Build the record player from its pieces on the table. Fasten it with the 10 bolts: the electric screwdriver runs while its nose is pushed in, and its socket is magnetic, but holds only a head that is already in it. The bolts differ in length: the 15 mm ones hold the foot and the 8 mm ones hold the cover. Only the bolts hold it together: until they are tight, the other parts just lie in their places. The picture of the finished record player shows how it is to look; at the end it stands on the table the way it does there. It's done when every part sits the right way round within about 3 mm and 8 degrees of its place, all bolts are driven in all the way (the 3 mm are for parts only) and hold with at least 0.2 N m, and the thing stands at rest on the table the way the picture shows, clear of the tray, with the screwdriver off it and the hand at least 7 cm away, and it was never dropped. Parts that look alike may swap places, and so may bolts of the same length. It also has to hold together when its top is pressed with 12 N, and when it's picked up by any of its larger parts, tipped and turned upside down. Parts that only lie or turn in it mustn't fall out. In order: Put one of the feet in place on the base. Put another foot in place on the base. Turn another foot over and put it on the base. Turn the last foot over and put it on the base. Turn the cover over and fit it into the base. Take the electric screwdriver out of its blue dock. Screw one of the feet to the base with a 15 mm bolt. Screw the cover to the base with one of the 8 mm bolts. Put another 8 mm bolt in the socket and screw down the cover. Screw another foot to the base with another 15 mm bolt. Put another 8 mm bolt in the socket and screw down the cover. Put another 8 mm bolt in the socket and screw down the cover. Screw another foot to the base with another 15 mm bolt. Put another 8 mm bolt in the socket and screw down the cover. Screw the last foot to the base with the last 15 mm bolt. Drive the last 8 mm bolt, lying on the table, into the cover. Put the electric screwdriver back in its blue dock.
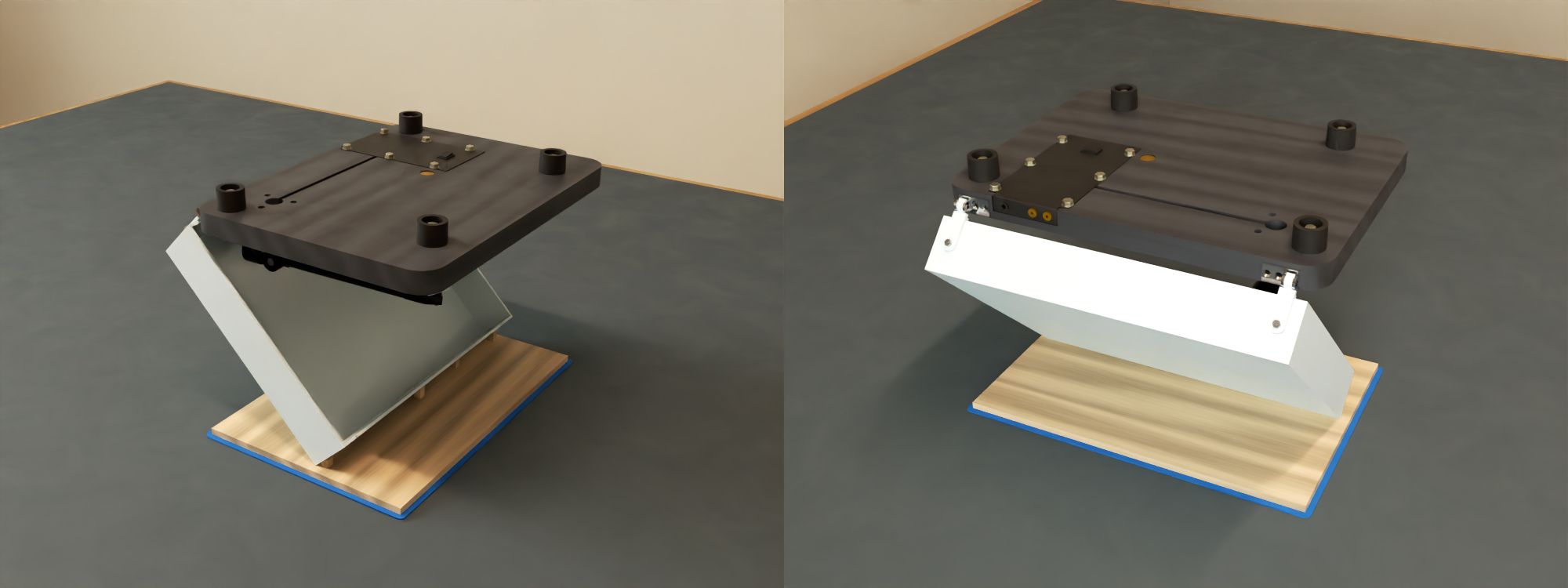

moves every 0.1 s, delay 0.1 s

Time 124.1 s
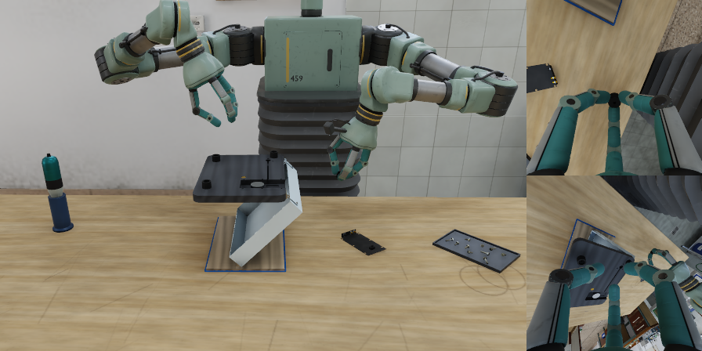C522 R480563501549587498587451496034t500475646i522513647m478513647e404541547 L547600508463592514429462559014t500516644i513492644m488493644e637556516

R519497504499500481500 L493475497509492519500
R519498503499500480500 L493476498509492519500
R519498502499500480500 L493476498509491520500
R519498502499500480500 L493476498509491520500
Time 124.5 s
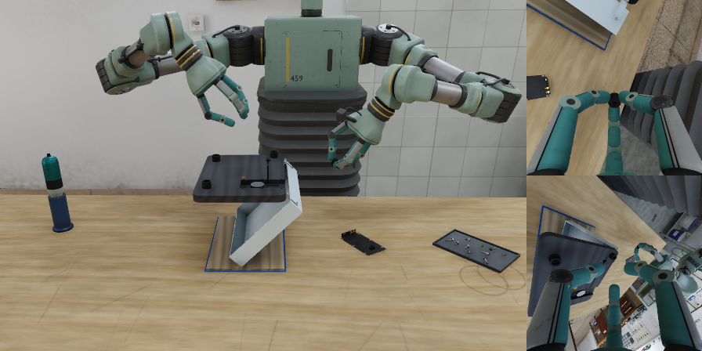C522 R487562502568573498573432497034t500475646i522513647m478513647e403548551 L544592507441579518435441547014t500516644i513492644m488493644e642561522

R519498502499500481500i499499500m501499500 L493476498509491520500
R520499503499500481500i499500500 L492476498509492520500
R520499503499500481500 L492476499509492520500
R519499503499500480500 L492476499509492520500
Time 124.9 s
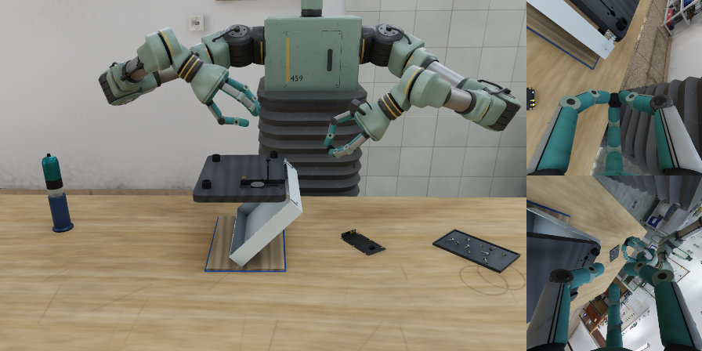C522 R494562503583556497556417498033t500475646i521512647m479512647e403556554 L540583506423561519447422534014t500516644i513492644m488493644e645568527

R518499503499500480500 L493476499509492520500
R518499503499500480500m499501500 L492476499509492520500
R519499503499500481500 L492477499509492520500
R519499503499500481500 L492476499509492520500
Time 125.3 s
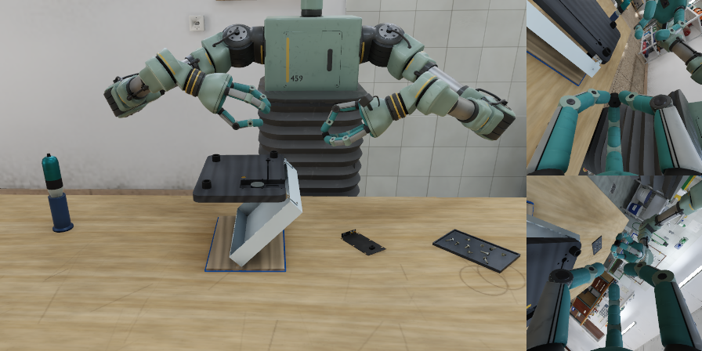C522 R500561503593535497535406498033t500475646i521513647m479512647e405566557 L537574505409539516464409520014t500516644i513492644m488493644e645576533

R519500502499500481500 L492476499509492520500
R519500502499500483500 L491476500509491520500
R520499501500500485500 L491477500509492519500
R523499502500500488500 L492478500508492518500t500495498
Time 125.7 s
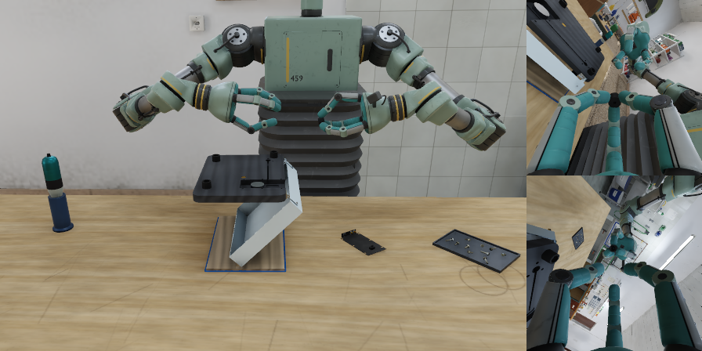C522 R507561504599515496515401499034t500475646i521513647m478513647e409576559 L534566504402515509485401507014t500516644i513492644m488493644e643585538

R526499502500500490500 L494481499507493516500
R528499501499500492500 L496487500505495511500
R528499501499500493500 L498493500
R526499500500500494500
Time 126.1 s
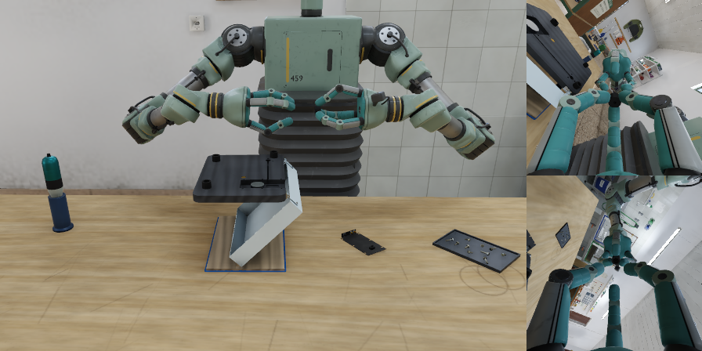C522 R517560504600503496503400500034t500475646i521513647m478513647e416584557 L532561504400500503500400500014t500516644i513493644m488493644e640591542

R522499500500500495500
R514499501
hold
hold
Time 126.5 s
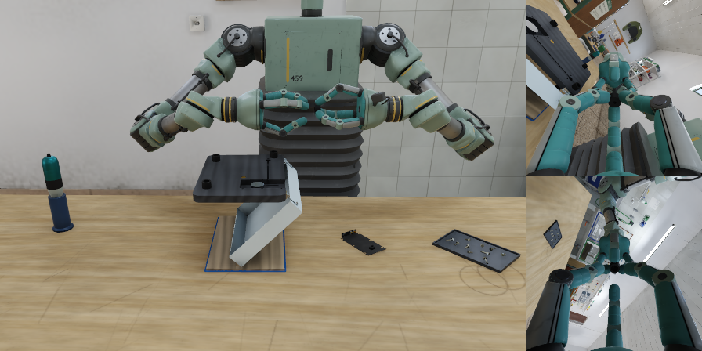C522 R522560504600500497500400500034t500475646i521513647m478513647e420587555 L532561504400500503500400500014t500516644i513493644m488493644e640591542

R500499501
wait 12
Lt500494497
hold
hold
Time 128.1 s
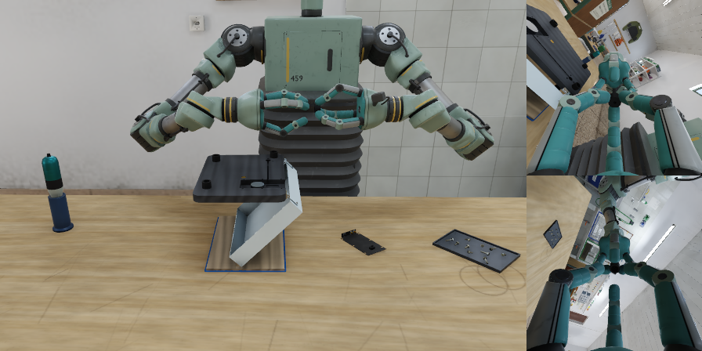C522 R522560503600500497500400500034t500475646i521513647m478513647e420587555 L532561504400500503500400500014t500516644i513493644m488493644e640591542

hold
Lm506505497
hold
hold
Lm507504496
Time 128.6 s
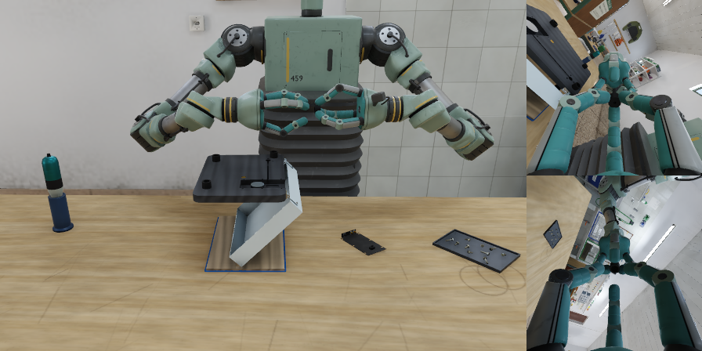C522 R522561503600500497500400500034t500475646i521513647m478513647e420587555 L532561504400500503500400500014t500516644i513492644m488493644e640591542

hold
hold
hold
hold
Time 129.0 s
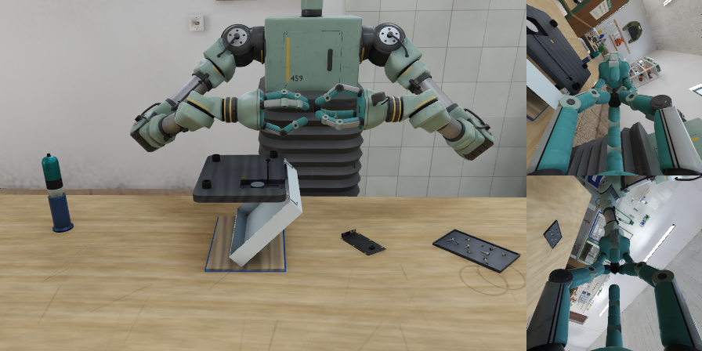C522 R522560503600500497500400500034t500475646i521513647m478513647e420587555 L532561504400500503500400500014t500516644i513492644m488493644e640591542

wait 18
Li493505496
hold
hold
hold
hold
hold
hold
hold
hold
hold
hold
hold
hold
hold
hold
Li493504496
hold
hold
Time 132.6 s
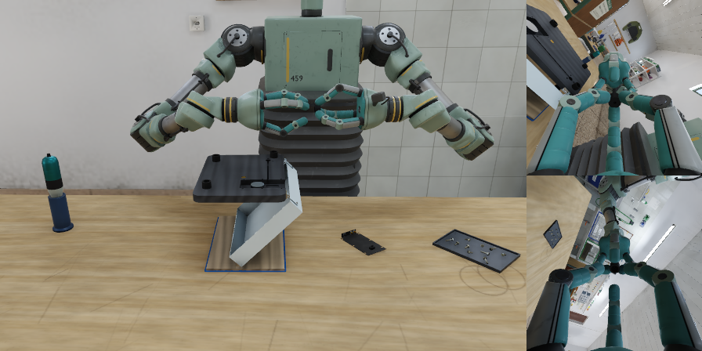C522 R522560503600500497500400500034t500475646i521513647m478513647e420587555 L532561504400500503500400500014t500516644i513493643m488493644e640591542

Lt500495498
R502499501
R506499502500500499500
R510499502
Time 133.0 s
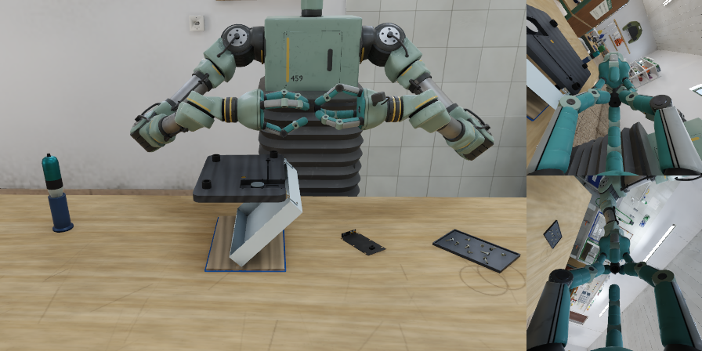C522 R522561503600500496500400500034t500475646i521513647m478513647e420587555 L532561504400500503500400500014t500516645i513493643m488493644e640591542

R512498502
R512498502 Li493504497
R512498501
R510499501t500504500i497498500m504498500
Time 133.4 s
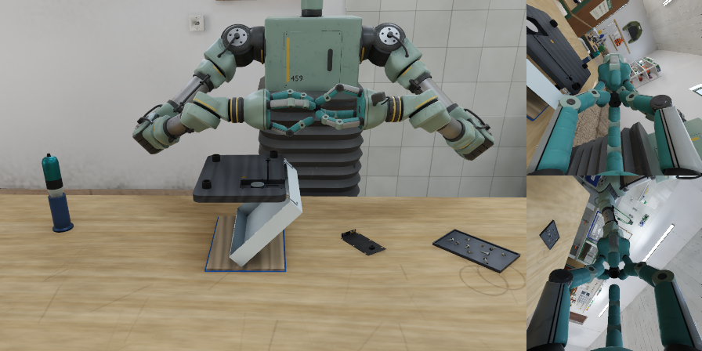C522 R526560504600499497499400499034t500475646i521513647m478513647e422588553 L532561504400500503500400500014t500516645i513493644m488493644e640591542

R507499501t500503499i495497498m505497498
Rt500506498i491494496m509495496 Lt500494497
Rt500509496i487492494m513493494
Rt500506498i493495497m507496497
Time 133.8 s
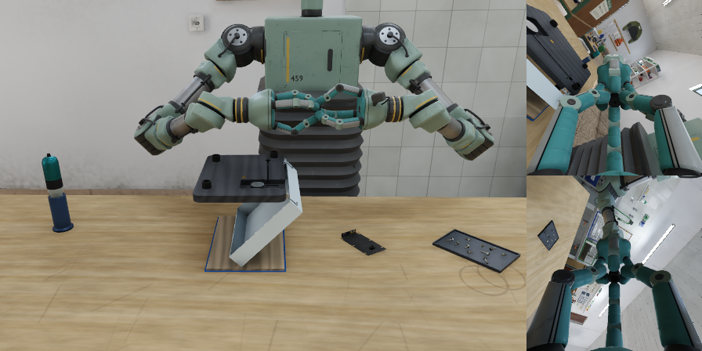C522 R528560504600499497499400499015t500483644i512507643m486508644e423589552 L532561504400500503500400500014t500516644i513492644m488493644e640591542

Rt500506498i493496497m508495496
Rt500500501i497499499m504498498
Rt500503499i493497497m508495496
hold
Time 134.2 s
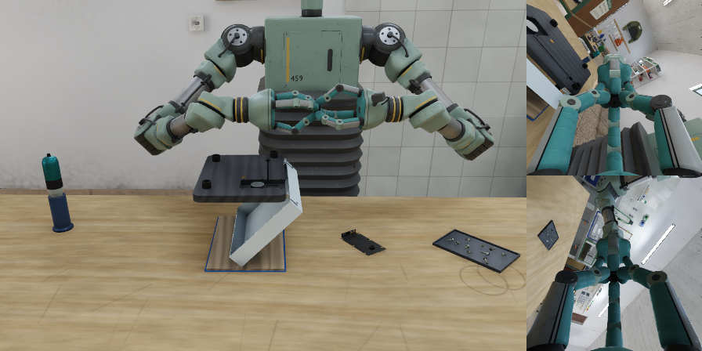C522 R528560504600499497499400499014t500484644i512506644m486508644e423588552 L532561504400500503500400500014t500516644i513492644m488493644e640591542

Rt500505498i491496496m510495496 Li493505496
hold
hold
hold
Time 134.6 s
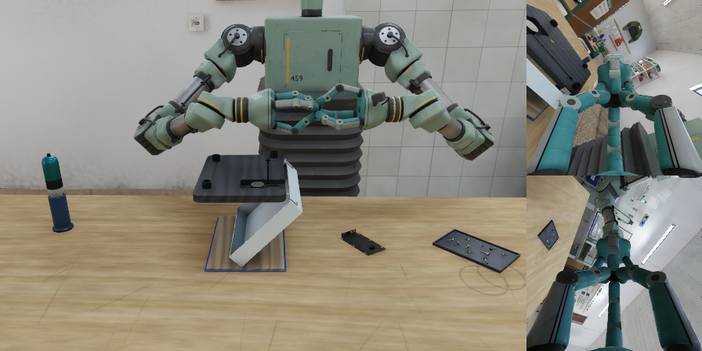C522 R528560504600499497499400499013t500485644i511506644m486508645e423588552 L532561504400500503500400500014t500516644i513493644m488493644e640591542

Rm510494495 Lt500495498
hold
hold
Rm510495495
hold
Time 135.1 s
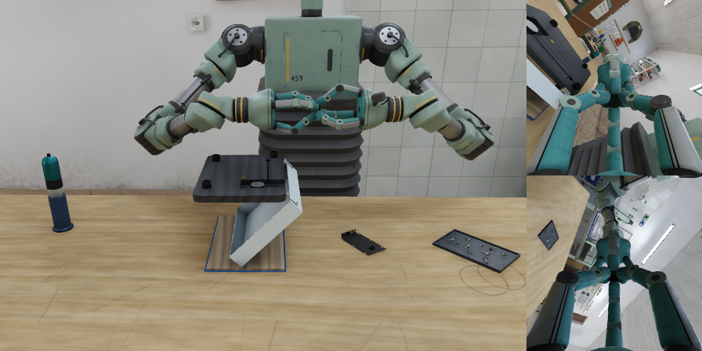C522 R528560504600499497499400499013t500485644i511506644m487508645e423588552 L532561504400500503500400500014t500516645i513493644m488493644e640591542

hold
hold
hold
Ri492497496
hold
hold
hold
Rm511495494
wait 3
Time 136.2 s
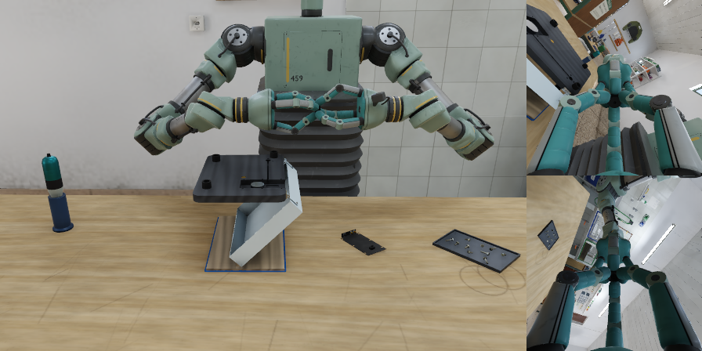C522 R528560504600499497499400499013t500485644i511506644m487508644e423588552 L532561504400500503500400500014t500516645i513493644m488493643e640591542

Rm510494495
hold
hold
hold
Lm506504497
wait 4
Rm511495494
hold
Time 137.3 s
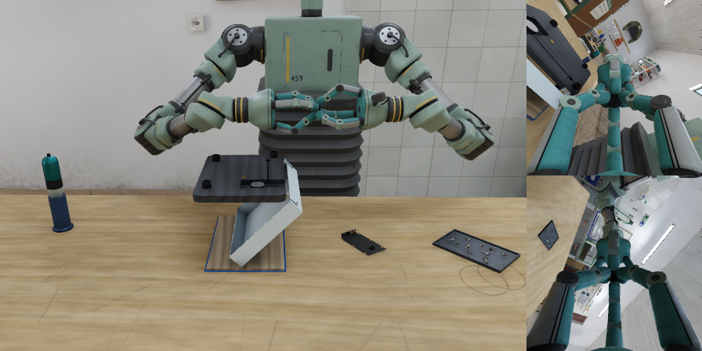C522 R528560504600499497499400499013t500485644i511506644m487508645e423588552 L532561504400500503500400500014t500516645i513493644m488493644e640591542

hold
hold
Ri491498496
hold
hold
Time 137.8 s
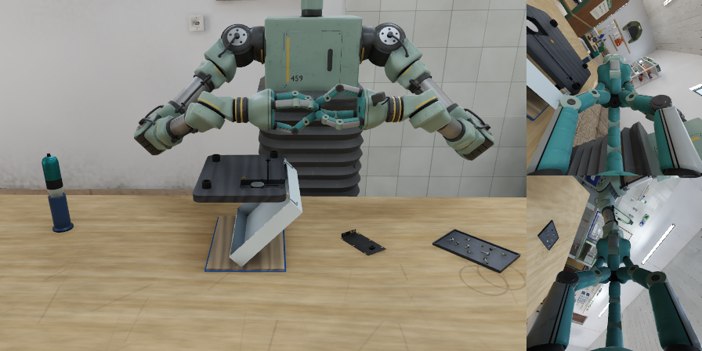C522 R528560504600499497499400499013t500485644i511507644m487508644e423588552 L532561504400500503500400500014t500516645i513493644m488493644e640591542

Ri492497496
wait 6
Li492505495
hold
hold
Rt500503499 Li493505496
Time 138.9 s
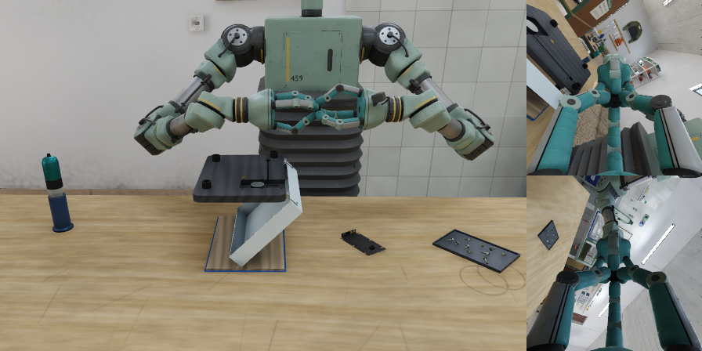C522 R528560504600499497499400499013t500485644i511507644m487508644e423588552 L532561504400500503500400500014t500516645i513493644m488493644e640591542

hold
hold
Lt500494497
hold
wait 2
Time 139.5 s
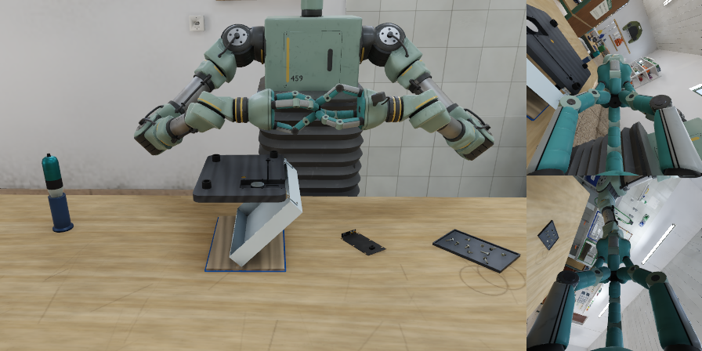C522 R528560504600499497499400499013t500485644i511507644m487508644e423588552 L532561504400500503500400500014t500516644i513493644m488493644e640591542

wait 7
Rm511494494
hold
hold
hold
hold
hold
Rt500504498
hold
hold
hold
Rt500502499i496498498m506497497
Rt500499500i499500500m501500500
Rt500498500i501501500m499501500
Rt500497500i502501500m498501500
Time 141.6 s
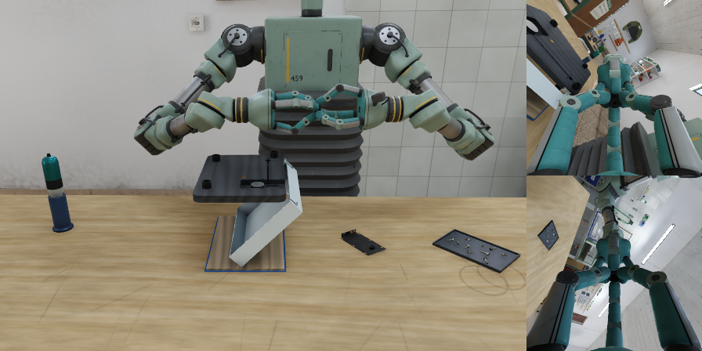C522 R528560504600499497499400499015t500484644i512507644m485509645e423589552 L532561504400500503500400500014t500516644i513493644m488493644e640591542

Rt500499500i500500499m500500499
R502498501t500498500i501501500m499500500
R503498501t500499500m499500500
R504498501i501501500
